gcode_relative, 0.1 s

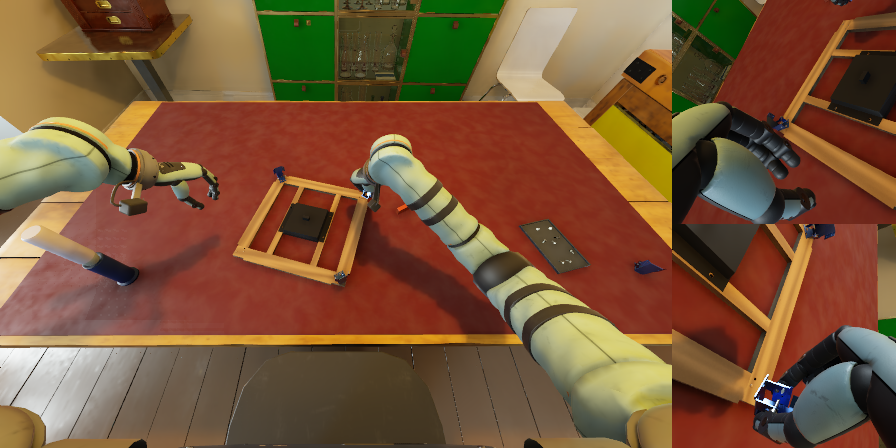R 576 -88 74, 16 -37 -92, 66 73 -18, 9, tips 13 24 104, 13 53 105, 6 38 53. L 471 275 172, 0 0 -100, -82 57 0, 19, tips 13 -23 105, 18 -55 105, 4 -56 105. Base. Head 0 46. Camera 168 1 540, 55 0 -84, 0 -100 0

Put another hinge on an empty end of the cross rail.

T1 G91 G1 X6.7 Y0.9 Z-0.5 A-2.9 B-4.6 C-2.1 S0.0
